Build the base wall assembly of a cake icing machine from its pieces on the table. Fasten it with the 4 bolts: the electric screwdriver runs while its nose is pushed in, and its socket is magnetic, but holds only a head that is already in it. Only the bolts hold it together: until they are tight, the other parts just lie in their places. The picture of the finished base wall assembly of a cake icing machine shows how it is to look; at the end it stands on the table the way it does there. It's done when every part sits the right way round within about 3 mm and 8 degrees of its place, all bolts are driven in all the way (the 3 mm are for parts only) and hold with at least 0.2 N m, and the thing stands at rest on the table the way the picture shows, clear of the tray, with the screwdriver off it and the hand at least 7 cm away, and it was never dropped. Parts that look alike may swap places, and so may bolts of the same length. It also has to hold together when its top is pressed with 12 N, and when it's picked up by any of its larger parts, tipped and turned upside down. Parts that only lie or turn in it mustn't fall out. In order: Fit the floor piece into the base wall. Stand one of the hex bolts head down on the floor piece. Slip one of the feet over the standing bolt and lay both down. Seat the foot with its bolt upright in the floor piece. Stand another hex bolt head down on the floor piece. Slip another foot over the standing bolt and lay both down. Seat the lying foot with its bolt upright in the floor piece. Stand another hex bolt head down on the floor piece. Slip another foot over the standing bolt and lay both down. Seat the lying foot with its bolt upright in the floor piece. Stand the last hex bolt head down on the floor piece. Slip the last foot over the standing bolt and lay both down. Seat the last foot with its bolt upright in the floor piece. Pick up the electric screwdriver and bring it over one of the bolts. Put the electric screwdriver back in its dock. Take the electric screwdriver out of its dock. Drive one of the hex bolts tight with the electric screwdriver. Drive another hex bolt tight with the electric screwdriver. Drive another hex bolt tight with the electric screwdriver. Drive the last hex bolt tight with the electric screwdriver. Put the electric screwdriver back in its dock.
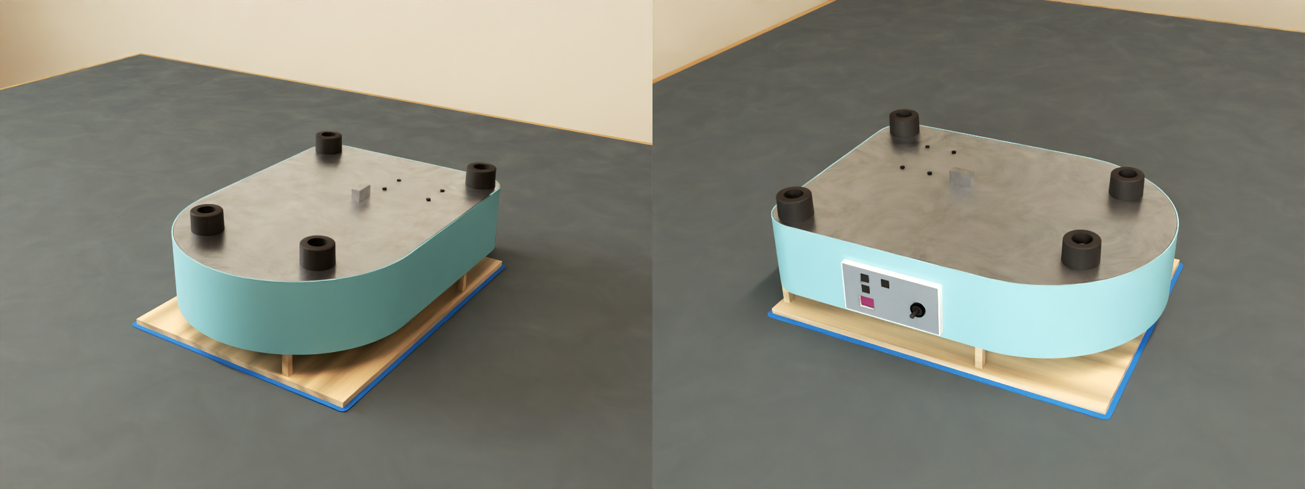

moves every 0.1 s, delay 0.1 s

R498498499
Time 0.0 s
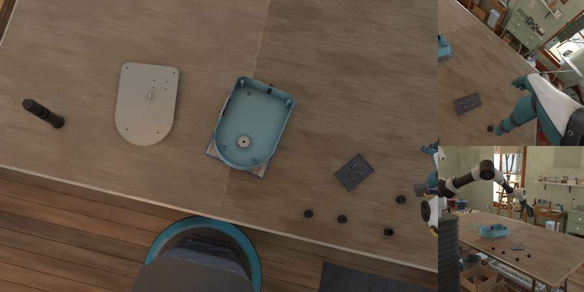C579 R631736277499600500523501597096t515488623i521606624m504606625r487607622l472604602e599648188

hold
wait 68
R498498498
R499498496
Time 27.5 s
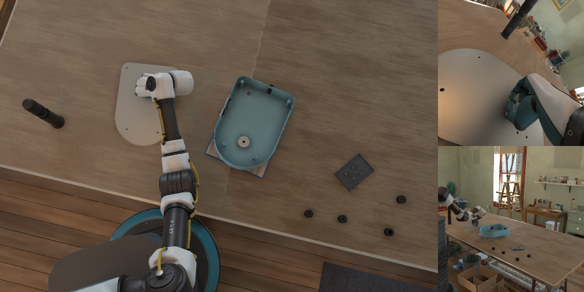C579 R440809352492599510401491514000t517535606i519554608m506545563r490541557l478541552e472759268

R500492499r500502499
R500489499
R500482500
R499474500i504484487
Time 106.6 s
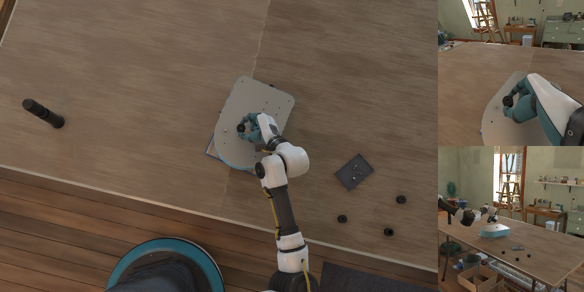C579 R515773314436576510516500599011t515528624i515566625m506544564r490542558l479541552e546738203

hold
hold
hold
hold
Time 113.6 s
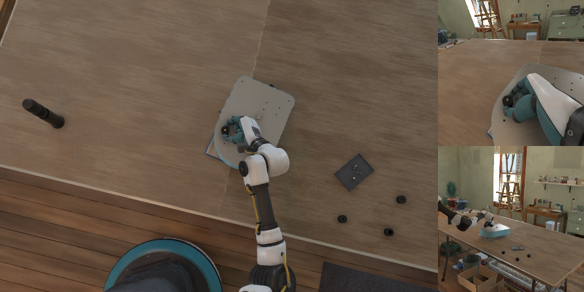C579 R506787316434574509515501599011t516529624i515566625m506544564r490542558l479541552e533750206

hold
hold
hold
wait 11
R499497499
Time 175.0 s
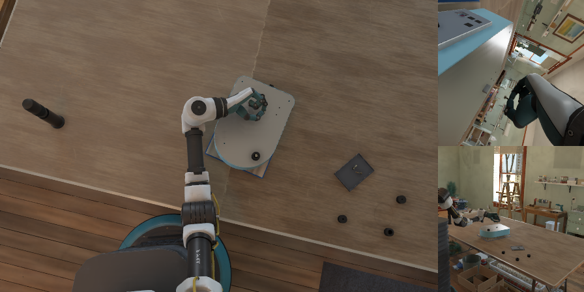C579 R534774327587530460542500591000t520540606i519554608m506545563r490543556l478542551e486764246

B468490559
Rt501516489 B471491553
B478493542
B488496524
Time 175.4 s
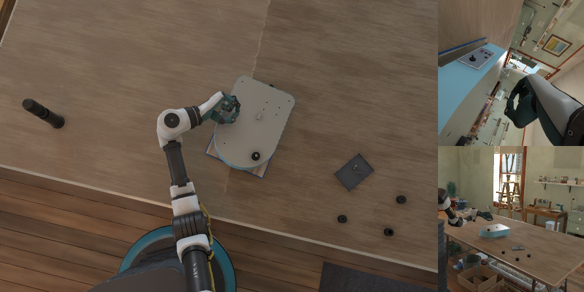C579 R515773326592530475526500597000t520540606i519554608m506545563r490543556l478542551e480763239

hold
hold
hold
hold
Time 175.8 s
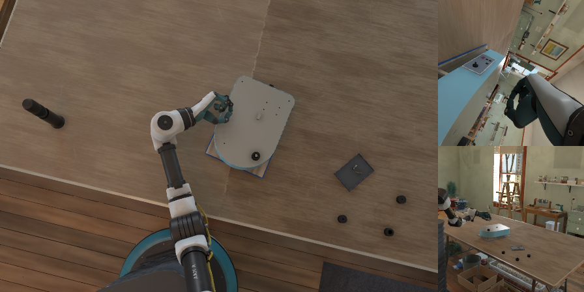C579 R511774327593530478523500597000t520540606i519554608m506545563r490543556l478542551e479763238

hold
hold
Rt500516489
hold
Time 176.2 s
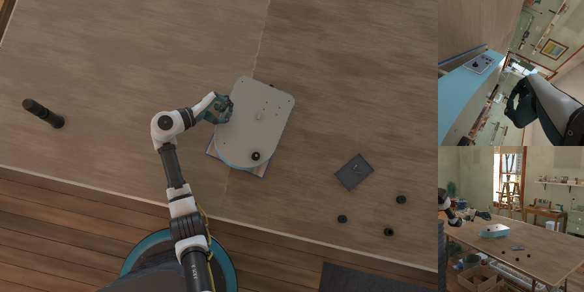C579 R512774326593530478523500597000t520540606i519554608m506545563r490543556l478542551e479764238

hold
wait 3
R500502499
R500507499
R499510499
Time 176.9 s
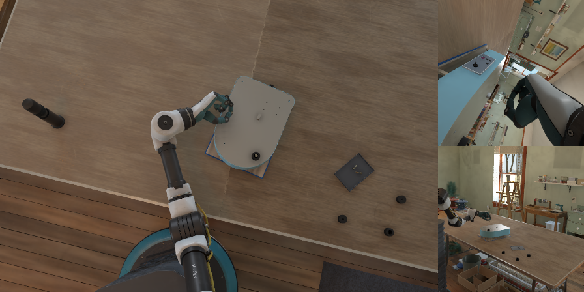C579 R511774326593530478523500597000t520540606i519554608m506545563r490543556l478542551e479763238

R499509499
R499505499
hold
hold
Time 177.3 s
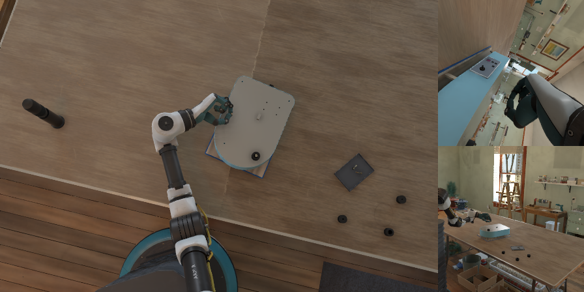C579 R511778326593530478523500597000t520540606i519554608m506545563r490543556l478542551e479764237

hold
Ri504484488
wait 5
Rt499516489
hold
R499501499
R499505499
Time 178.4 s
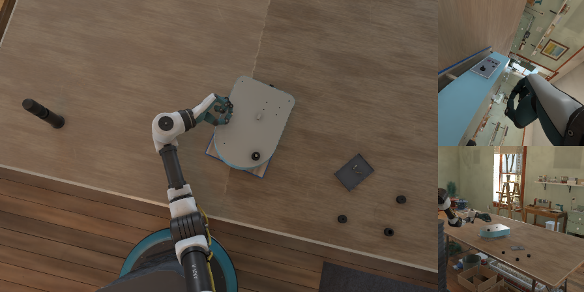C579 R511778326593530478523500597000t518540606i519554608m506545563r490543556l478542551e479764237

R499509499
R500511498
R500511498
R499510499
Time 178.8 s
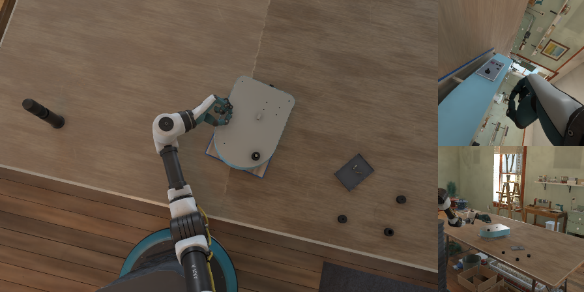C579 R511781327593530478523500597000t516540606i519554608m506545563r490543556l478542551e479764237

R499507499t504515489
R499504499
R499502498
Rt504516489
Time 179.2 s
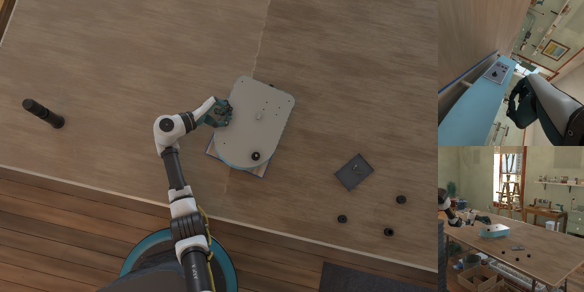C579 R511786326593530478523500597000t515540606i519554608m506545563r490543556l478542551e479764237

Rt502508495i502492495
Rt500499500i500499500
Rt500498500i500502500
Rt500495500i499505500
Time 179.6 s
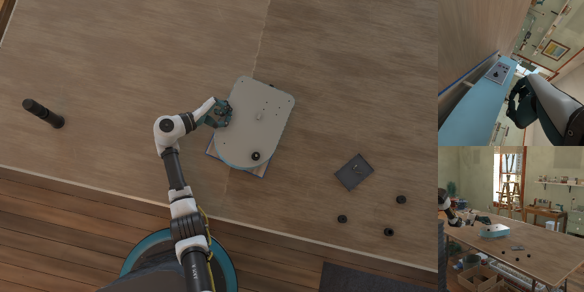C579 R511786326593530478523500597000t516540606i520554608m506545563r490543556l478542551e479764237

Rt500492500i498509500m500499503r500499502l500499501
Rt501493500m500499507r500498506l500498504
Ri499504500m500498507r500499504l500499503
Rt502498501m500500506r500497504l501499505
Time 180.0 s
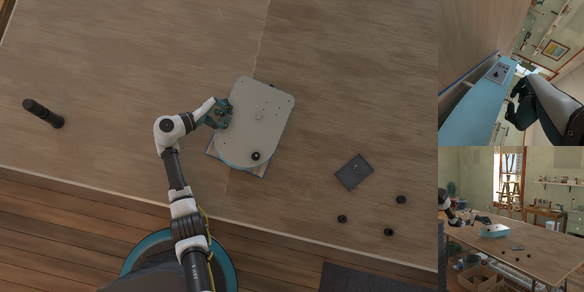C579 R511786326593530478523500597005t516533606i518562608m506544566r490542558l478541553e479764237

Rm500500505r500498504
Rr500499505l500499504
R499494499l500500502
R499486499l500500502
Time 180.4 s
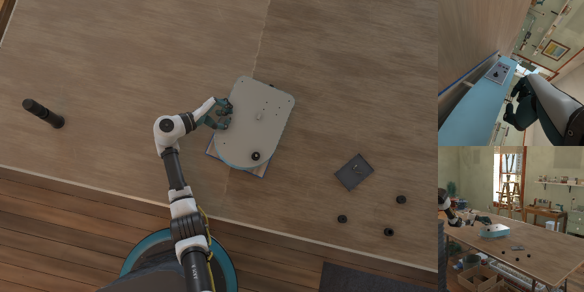C579 R511786326593530478523500597007t518531607i518563608m506543573r490540564l479539558e479764237

R500481499500500501500m500500501
R500479499501500504500
R500482499502500508500
R500485498503501513500
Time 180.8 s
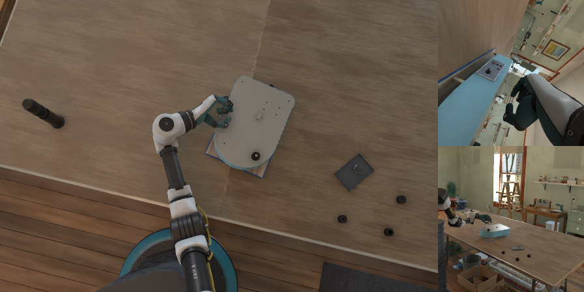C579 R511781326592532478523500597007t518531607i518563608m506543574r490540566l479539560e479764237

R501488498504501517500
R501489499505500518500
R501489499504500518500
R501489499504500519500
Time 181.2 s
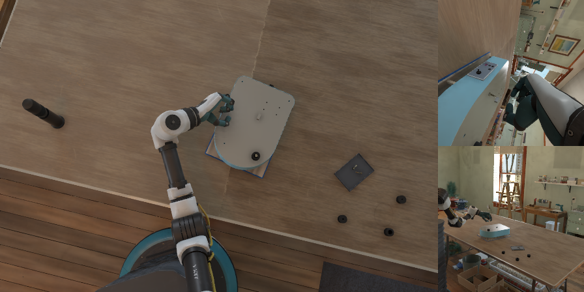C579 R511777326583552480524500597007t518531607i518563608m507543574r490540566l479539560e480764237

R501489499504500518500
R501490498505500517500
R500491498504500514500
R500493498503500511500
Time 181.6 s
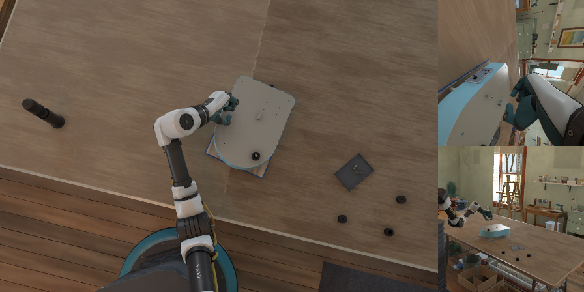C579 R511775326568572483523501597007t518531607i518563608m507543574r490540566l479539560e484764238

R500495499501500507500
hold
R499497499
hold
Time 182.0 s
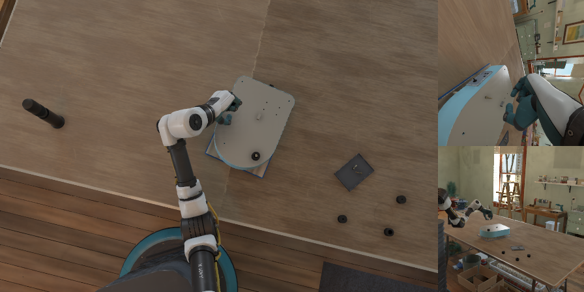C579 R511773326559579485523501597007t518531607i518563608m507543574r490540566l479539560e486764238

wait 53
Rt500499503i499502504
Rt501489512i498514513
Rt501472517i496530516
Rt499466513i499534510
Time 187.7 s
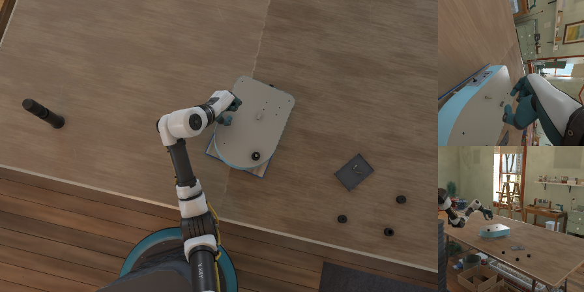C579 R511773326559579485523501597018t518525615i516572618m506543574r490540566l479539560e486764238

Rt499471505i500526502
Rt498483500
Rt498492499i501505499
Rt498496499
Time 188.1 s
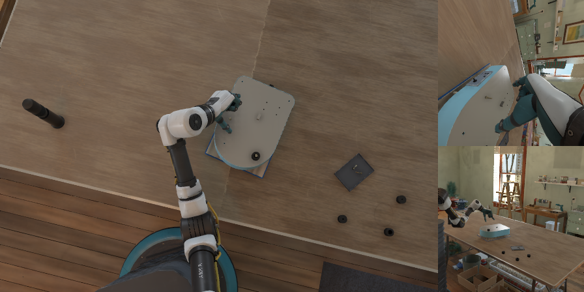C579 R511773326559579485523501597069t517490624i515605624m506543574r490540566l479539560e486764238

Ri500501500
hold
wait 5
Rt500508502i500487502
Rt500512502i500483502
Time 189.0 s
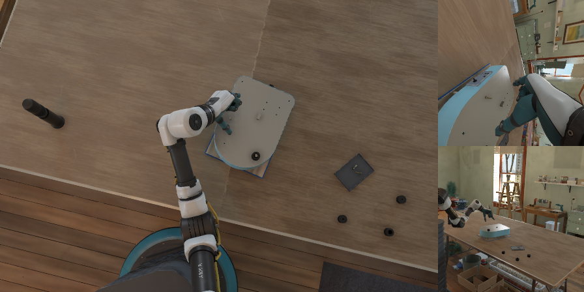C579 R511773326559579485523501597071t515488623i515605624m506543574r490540566l479539560e486764238

Rt500514501i500485501
Rt500511500i500489500
Rt500509500i500489500
Rt500511500i500489500
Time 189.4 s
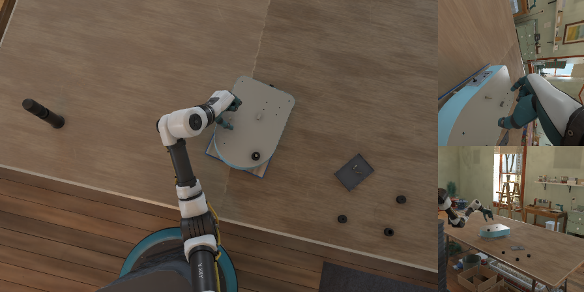C579 R511773326559579485523501597045t515504625i515585626m506543574r490540566l479539560e486764238

Rt500511500i500496500
Rt500509500i500496500
Rt500499500i500496500
Rt500506499i501486498m500500498r500500499l500500499
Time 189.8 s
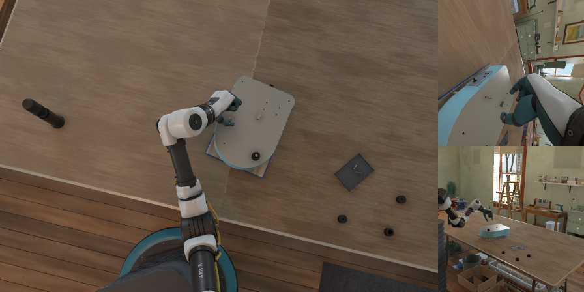C579 R511773326559579485523501597030t515515625i515577626m506543574r490540566l479539560e486764238

Rt501519497i502477495m500500497r500500497l500500497
Rt502527494i503475493m500500497l501500497
Rt500498500i499511501m500500502r500500501l500500501
Ri498520504m500500502l500500502
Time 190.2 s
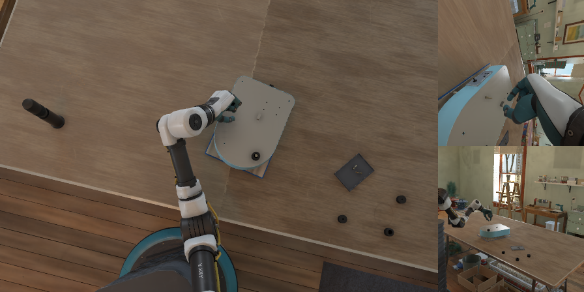C579 R511773326559579485523501597000t517534621i518553620m507543571r490540563l479539557e486764238

Rm500500502
Rm500501501r500500501
hold
hold
B500499498
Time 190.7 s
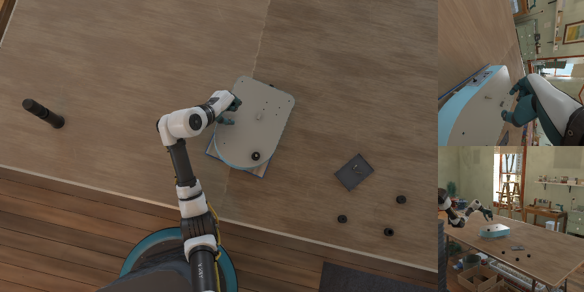C579 R511773326559579485523501597025t515519624i515575625m507543574r490540566l479539559e486764238

B498494492
B496486483
B494478473
B491471463
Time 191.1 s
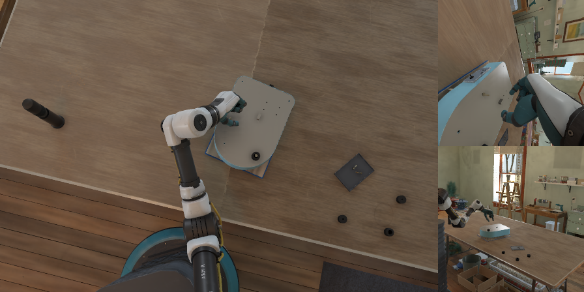C579 R517773325559579484526501597026t515518624i515575625m507544574r490540566l479539559e491764237

B489465456
B487461450
B486457444
B485455442
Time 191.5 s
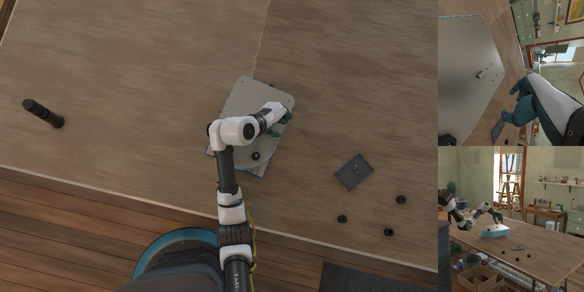C579 R547773317557579477536501593026t515518624i515575625m507544574r490540566l479539559e515764231

B485454440
R499498499 B485454440
B485456443
B486458447
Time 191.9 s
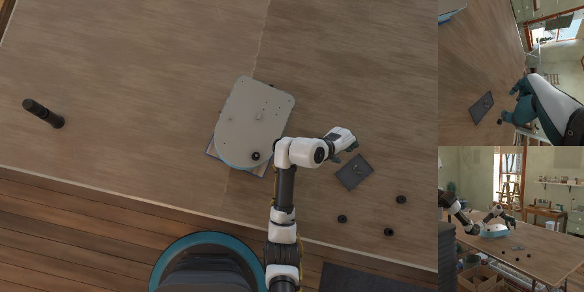C579 R599773293551579467554501584026t515518624i515575625m507544574r490540566l479539559e546764218

B488462451
B490467457
B492474466
B494480475
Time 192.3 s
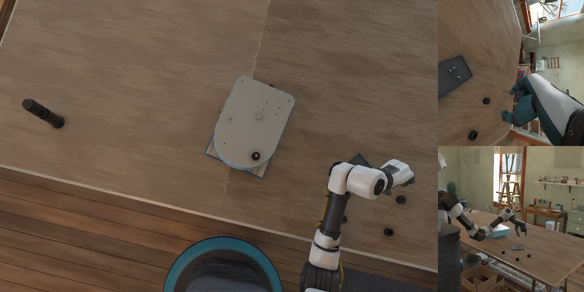C579 R633773269545579459566501576026t515518624i515575625m507544574r490540566l479539559e569764203

B496488484
hold
hold
hold
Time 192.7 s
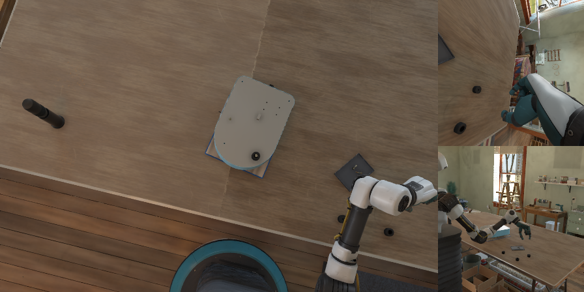C579 R644773259543579457569501572026t515518624i515575625m507544574r490540566l479539559e577764196

hold
hold
hold
hold
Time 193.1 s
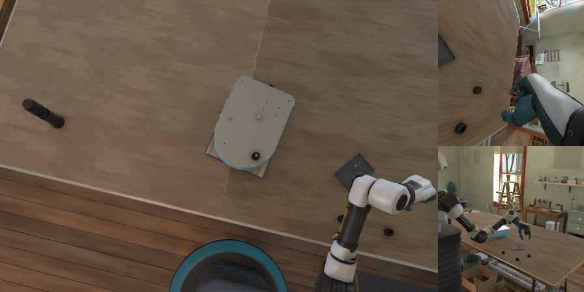C579 R643773260543579457569501572026t515518624i515575625m507544574r490540566l479539559e577764196

hold
hold
hold
hold
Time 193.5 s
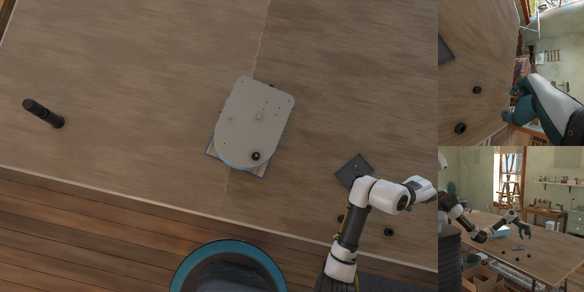C579 R643773260543579457569501572026t515518624i515575625m507544574r490540566l479539559e577764196

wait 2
R498499499501500501500
R495500498503500503500
R491503496505500505500
R487505493509500509500
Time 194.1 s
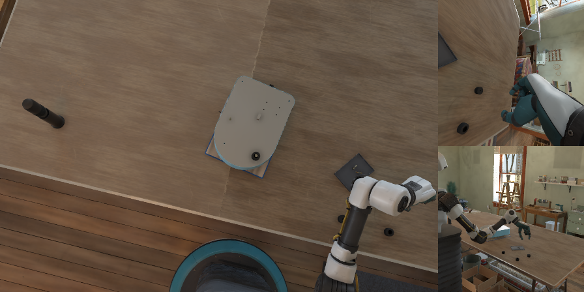C579 R643774260542581458569501572026t515518624i515575625m507544574r490540566l479539559e577765196

R484508491511500512500
R482508491513500513500
R481509491513500513500
R480509492513500514500
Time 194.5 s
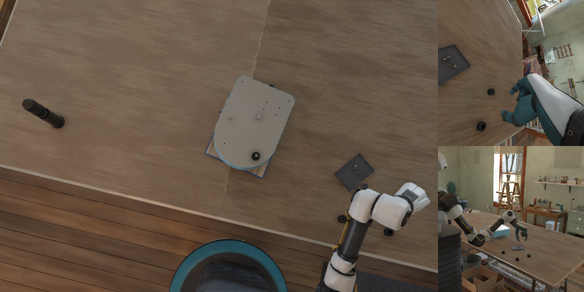C579 R637778257530591471569501572026t515518624i515575625m507544574r490540566l479539559e577769190

R480509492513500514500
R482509491513500514500
R482510490513500514500
R482510490513500514500
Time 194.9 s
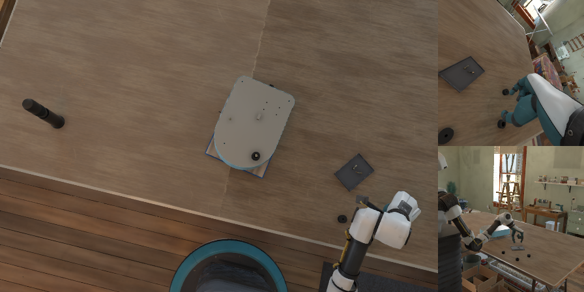C579 R628783254509599490569500572026t515518624i515575625m507544574r490540566l479539559e579773180

R481511491513500514500
R481511491513500514500
R480511490513500514500
R481511490513500514500
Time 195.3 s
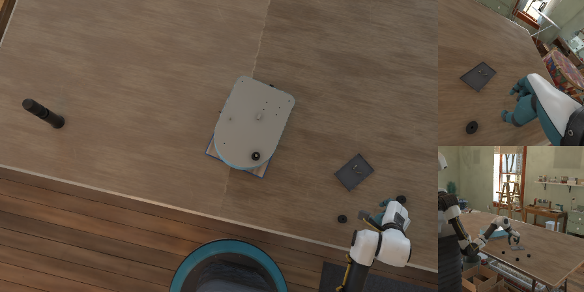C579 R621787252493600506569501572026t515518624i515575625m507544574r490540566l479539559e583777165

R481512490513500514500
R481513490513500514500
R481513490513500514500
R481512490514500514500
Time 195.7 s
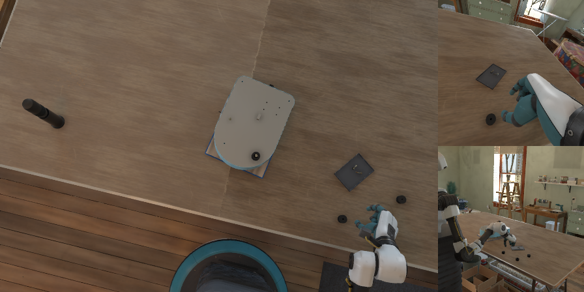C579 R613793249474594523569501572026t515518624i515575625m507544574r490540566l479539559e587777148

R481512491514500513500
R482513492513500513500
R484514494510500511500
R490515496506500507500
